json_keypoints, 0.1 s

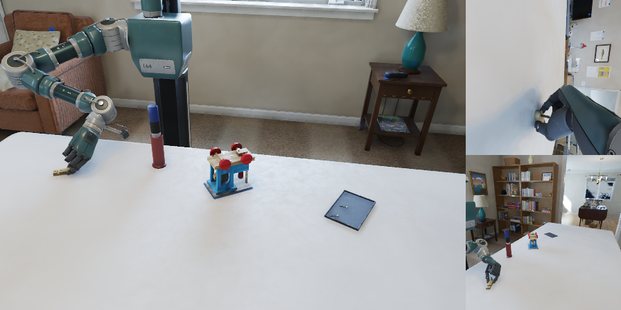R 505 -159 13, 30 -64 -71, 91 42 0, 7, tips 15 30 124, 16 60 126, 7 45 63, -10 42 56, -22 42 51. Base. Camera 1406 495 662, -85 -12 -51, -15 99 1
{"arm": {"points": [468.7, -82.6, 98.4, 492.2, -165.1, 13.4, 517.0, -153.6, 13.5], "thumb": [15.2, 30.3, 124.3], "index": [16.1, 60.2, 125.5], "middle": [6.8, 45.2, 63.1], "ring": [-10.3, 41.5, 56.5], "little": [-21.5, 41.5, 51.1]}, "base": [0.0, 0.0, 0.000]}

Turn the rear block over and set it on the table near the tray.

{"arm": {"points": [468.3, -83.5, 99.9, 495.0, -164.4, 14.8, 513.1, -156.0, 14.9], "thumb": [16.2, 42.0, 121.2], "index": [17.8, 49.0, 121.7], "middle": [6.8, 45.4, 63.1], "ring": [-9.8, 43.2, 55.7], "little": [-20.9, 40.8, 51.7]}}
